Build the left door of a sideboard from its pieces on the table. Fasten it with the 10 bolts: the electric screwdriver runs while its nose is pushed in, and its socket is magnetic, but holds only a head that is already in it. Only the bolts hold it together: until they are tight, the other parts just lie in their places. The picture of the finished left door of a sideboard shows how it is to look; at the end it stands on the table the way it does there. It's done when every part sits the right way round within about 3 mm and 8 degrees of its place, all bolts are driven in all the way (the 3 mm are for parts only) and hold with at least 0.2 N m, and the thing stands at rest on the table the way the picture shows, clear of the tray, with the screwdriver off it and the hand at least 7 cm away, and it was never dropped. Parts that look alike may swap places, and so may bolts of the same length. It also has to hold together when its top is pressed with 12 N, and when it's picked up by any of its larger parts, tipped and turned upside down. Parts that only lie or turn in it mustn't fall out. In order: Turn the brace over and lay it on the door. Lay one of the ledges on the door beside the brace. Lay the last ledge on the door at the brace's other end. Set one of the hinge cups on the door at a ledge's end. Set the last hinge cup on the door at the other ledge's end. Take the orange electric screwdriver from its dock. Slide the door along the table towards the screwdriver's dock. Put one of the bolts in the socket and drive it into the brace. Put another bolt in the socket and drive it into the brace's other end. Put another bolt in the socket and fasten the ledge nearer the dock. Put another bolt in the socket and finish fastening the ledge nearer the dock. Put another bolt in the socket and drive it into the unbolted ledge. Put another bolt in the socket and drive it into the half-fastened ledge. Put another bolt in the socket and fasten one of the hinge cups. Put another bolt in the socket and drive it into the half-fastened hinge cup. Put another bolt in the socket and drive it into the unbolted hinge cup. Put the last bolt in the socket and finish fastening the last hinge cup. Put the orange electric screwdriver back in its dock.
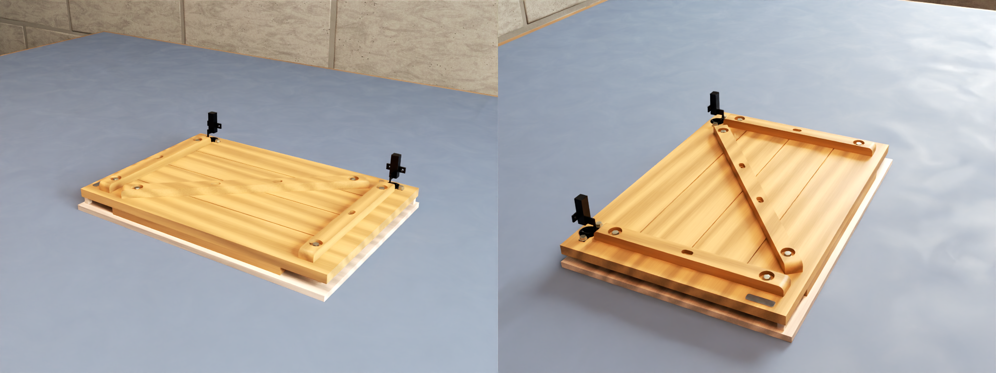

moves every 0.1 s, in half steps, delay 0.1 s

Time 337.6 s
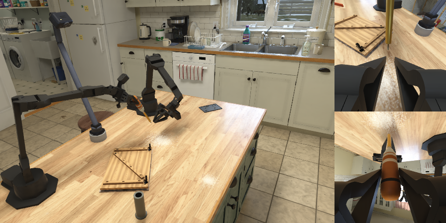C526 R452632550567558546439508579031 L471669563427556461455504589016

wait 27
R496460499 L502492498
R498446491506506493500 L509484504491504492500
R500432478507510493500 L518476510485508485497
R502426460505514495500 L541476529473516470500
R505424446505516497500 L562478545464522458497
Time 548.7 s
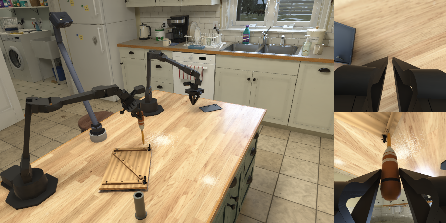C526 R458645528545587520456502590031 L539681647485598491421483441008

L586520587528450485500
L575524574526454485500
L560528555521460486500
L543530537519468488500
L524526523514478493500
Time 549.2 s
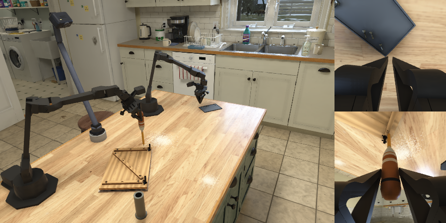C526 R458646527545587520456502590031 L553688663492599506447501415008

L511520515509486496500
hold
hold
hold
hold
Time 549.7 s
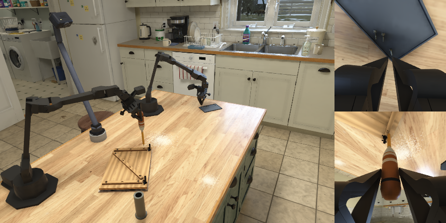C526 R458646527545587520456502590031 L554691665493599510454506411008

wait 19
L502496500
hold
hold
hold
hold
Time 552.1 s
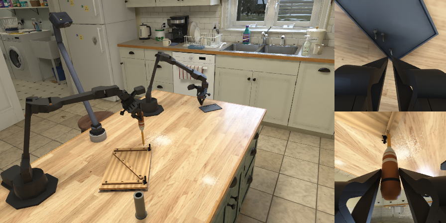C526 R458646527545587520456502590031 L554692665492599510454506411008

hold
hold
R498460498 L507498497499498496500
R499464496 L513500495
R499468494 L514506493499496496500
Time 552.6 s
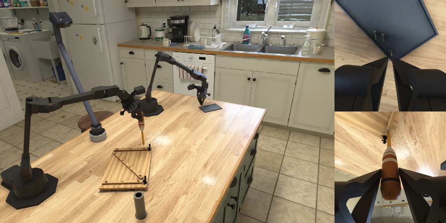C526 R458646527545587520456502590031 L554692665493599510454506411008

R497470493 L507514493498496498500
R497468493 L507512493
R497464493 L505512497500498498500
R499460496 L500510498
R499460496 L500508498
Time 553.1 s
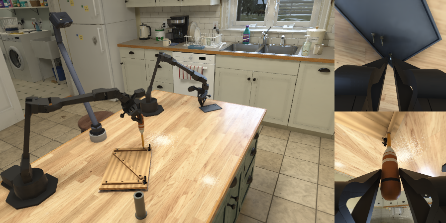C526 R457649526545587519456502590031 L555695665493599510457505410008

R498460498 L502506498
R500460498 L502504498500502498497
L502504498
R500460500 L503504496
R500462500
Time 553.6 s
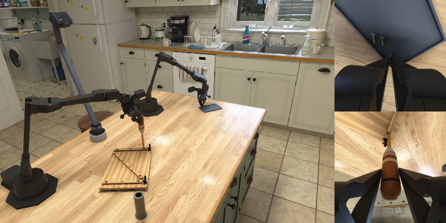C526 R458650526545587520456502590031 L555696665493599510457506410002

R498466500
R498466500
R500466500
R500464500
R502464500
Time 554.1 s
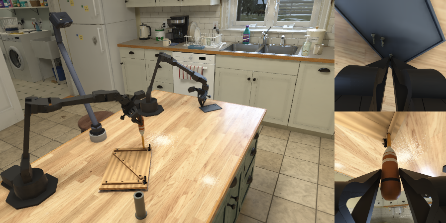C526 R458651526545587520456502590031 L555696665493599510457506410003

R502464500
R502466500
hold
R502466500
hold
hold
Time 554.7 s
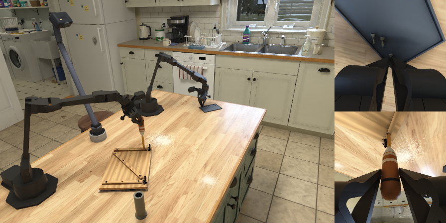C526 R458652526545587520456502590031 L555696665493599510457506410003

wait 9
R502472500503500495500 L501496494498500498500
R504486501503500496500 L506484493493500493500
R504496501500500500500 L511476488488500487500
R504502501 L512476482483500484500
R502506500500500502500 L513476478483500482500
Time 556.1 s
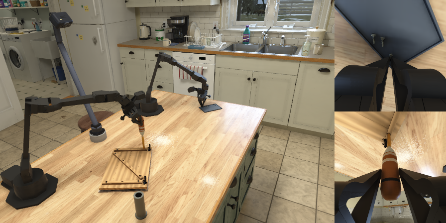C526 R458652526545587520456502590031 L556696664496600505457503410003

R502508498 L512478482487500485500
R502508498500500502500 L508484491492498488506
L504494499495500495500
L502498500
L504498503498500498500
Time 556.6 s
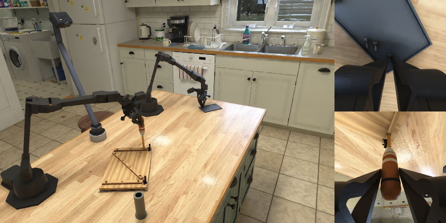C526 R458653526545587520456502590031 L556696662499600500457499410007

L504500503
L504500501
R500506500 L504502501
L504502501
L506504499498498498497
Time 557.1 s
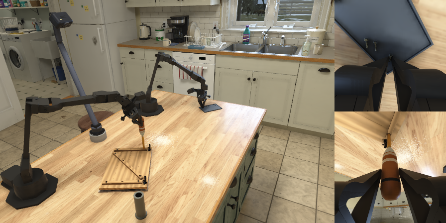C526 R458653526545587520456502590031 L556697662500600499457499410007

hold
hold
hold
hold
hold
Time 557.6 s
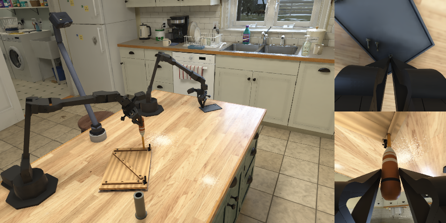C526 R458653526545587520456502590031 L556697662500600499458499409002

hold
hold
R500506500
hold
hold
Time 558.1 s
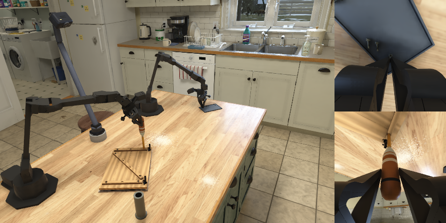C526 R458653526545587520456502590031 L556697662500600499458499409002

R500508500
R498502500
R498480500501500496500
R496458499504500493500
R496454499504500491500
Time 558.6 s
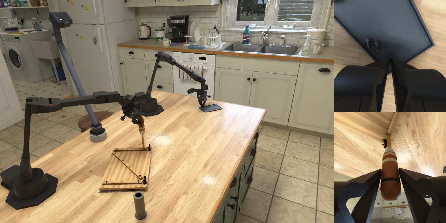C526 R458653526545587520456502590031 L556697662500600499458499409002

hold
hold
hold
hold
hold
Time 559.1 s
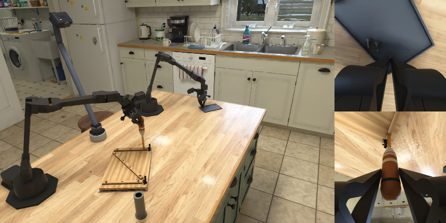C526 R458653526545587520456502590031 L556697662500600499458499409002

hold
hold
hold
hold
hold
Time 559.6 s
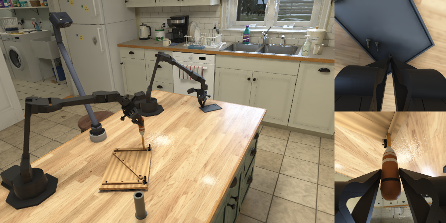C526 R458653526545587520456502590031 L556697662500600499458499409002

hold
R498462500
R498482500503500496500
R498502500500500502500
R498512500499500504500
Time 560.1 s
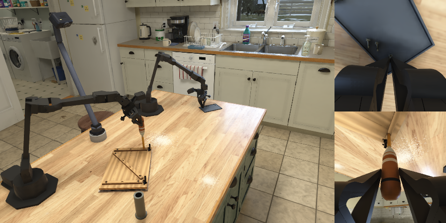C526 R458653526545587520456502590031 L556697662500600499458499409002

R496518499497500505500
R496520499
hold
hold
hold
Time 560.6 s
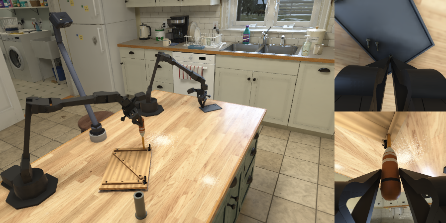C526 R458653526545587520456502590031 L556697662500600499458499409002

R496514499
hold
R496514499
R496514499
R496516499
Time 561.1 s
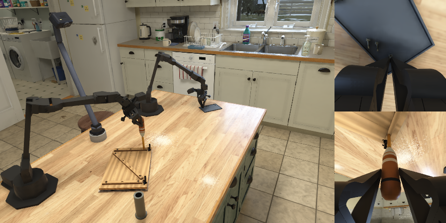C526 R458654526545587519456502590031 L556697662500600499458499409002

hold
hold
hold
hold
R496516497
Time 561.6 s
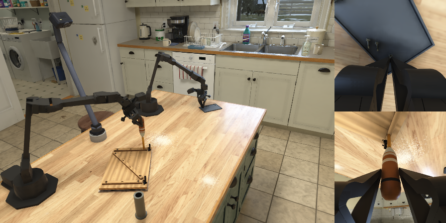C526 R458654526545587519456502590031 L556697662500600499458499409002

hold
hold
hold
hold
hold
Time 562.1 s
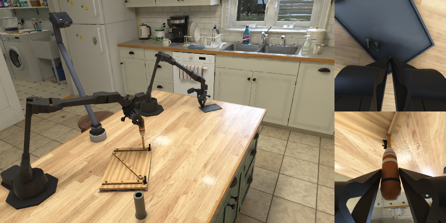C526 R458654526545587519456502590031 L556697662500600499458499409002

hold
hold
hold
R496514497499502506500
hold
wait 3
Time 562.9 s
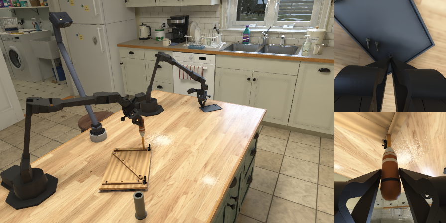C526 R458654526544588519456503590031 L556697662500600499458499409002

hold
R498490498502502500500
R500452500506500493500
R502436498506500489500
R505436497506500489500
R504438501
R503438507507498487500
R503438505
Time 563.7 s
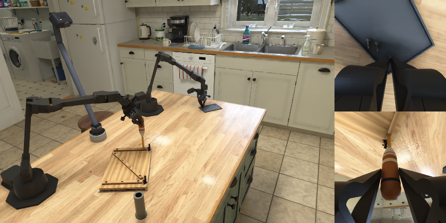C526 R458653526544588520456502590031 L556697662500600499458499409002

R507438497507500487500
R507438497
R505438503507500487500
R505436503
R506434499
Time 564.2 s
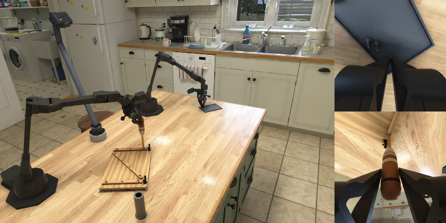C526 R458653527544587520455502589031 L556697662500600499458499409002

R507434497
R507434497
R505434497
hold
hold
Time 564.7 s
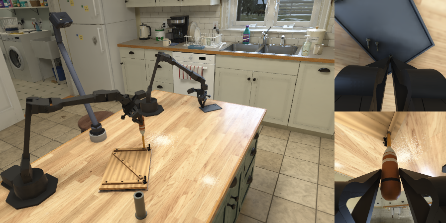C526 R458651526544587520455502589031 L556697662500600499458499409002

hold
hold
hold
hold
hold
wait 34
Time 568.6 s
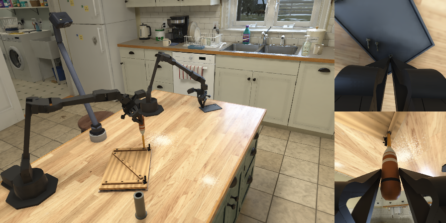C526 R458650526545587520455502589031 L556697662500600499458499409002

hold
L503502496
R502440500 L505484497498502498500
R504430501 L509454498497504493500
R504422501507500487500 L496440489493514496500
R501418504 L475434474484528499500
R496420511508498483500 L452442445478542500500
R490420520508496479500 L427458410475552503500
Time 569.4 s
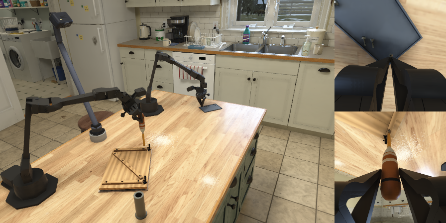C526 R458647526545587521455502589031 L552691659497600492445492417002

R485416532511494474500 L415466385473556505500
R482414539512490470500 L412468372473558505500
R480416547512490470500 L413468378473554505500
R483414554513488468500 L415468387473552505500
R484416558515488466500 L414472391471550504500
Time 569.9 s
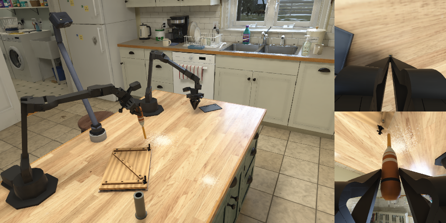C526 R456640534554579527451504587031 L535688636485596478418475448002

R484416558515488466500 L412474392469550504500
R485418554515488468500 L410474392469550504500
R486418548514488470500 L408470391468550506500
R485424542516490473500 L408466391466550505500
R487430534516490473500 L408464391465550503500
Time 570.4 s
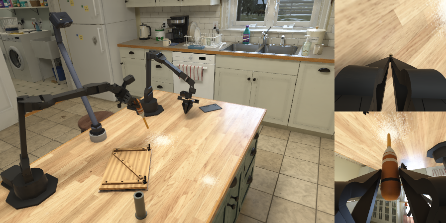C526 R454634546563569537444507583031 L517685614470589466408464487002

R486438528513492476500 L405468395466548505500
R487446522511492478500 L396478397467548510500
R489450516510494482500 L397480395467548512500
R490452510509494484500 L403480393465546509500
R493450507509496484500 L413476388462544508500
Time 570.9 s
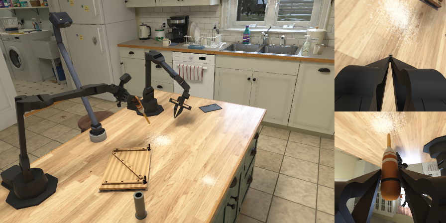C526 R453633551566562542441508580031 L497682593452578461413460529002

R493448503 L419470386460542506500
R493446503 L417468387460542508500
R492446500509498487500 L412466390459542510500
R492446500 L412466399461540510500
R492446500 L419466408461536510500
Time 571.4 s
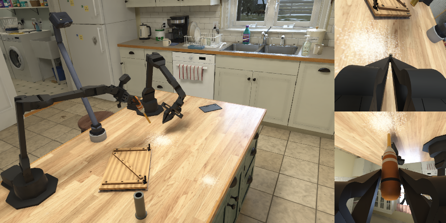C526 R453634551567560544440509580031 L479678572435564459429468563002

R492446500509498487500 L432458425466530507500
L448446443473520505500
R492446500 L465446460481512502500
L480456476
L491464484
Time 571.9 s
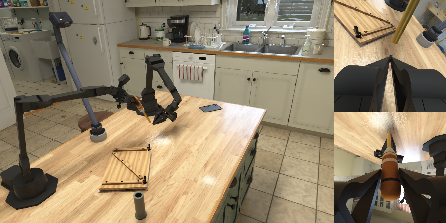C526 R453634552567559544440509580031 L469672562427555461441476577002

R492446498 L497470487492500498500
R494448499 L496472489
R496450499
L496474489
R496452499
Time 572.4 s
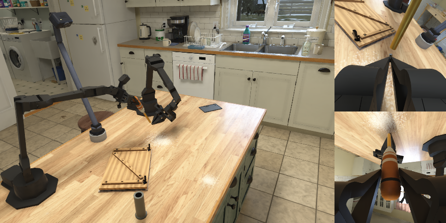C526 R453634552568559545440509579031 L468671562426555461441476577002

hold
hold
R496452499506500493500
hold
hold
hold
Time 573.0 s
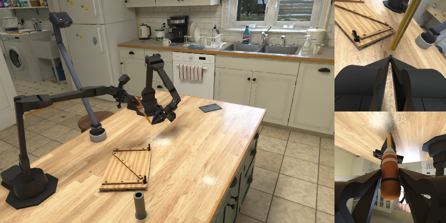C526 R452634552567559544440509579031 L467671561426555461441476577002

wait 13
L502476492
hold
hold
L500476490
L498474487
L499474485
L497470485
L499470485
